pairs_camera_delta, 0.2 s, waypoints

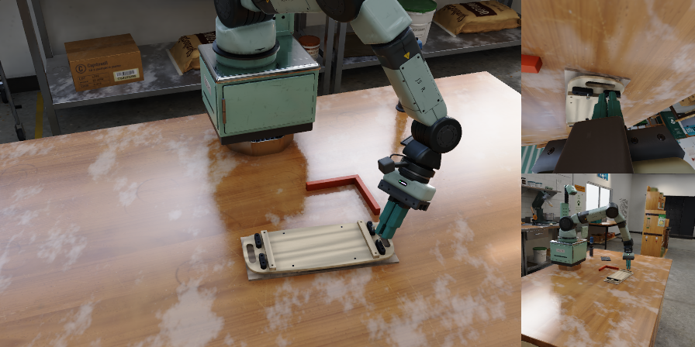R 253 117 1079, -38 89 24, 63 44 -64, 6. Camera 1541, 0 -81 -59

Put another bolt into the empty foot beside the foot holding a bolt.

position x=+0 y=+1 z=+1 rotation rx=+0.5 ry=-0.5 rz=+0.1 grip=-2
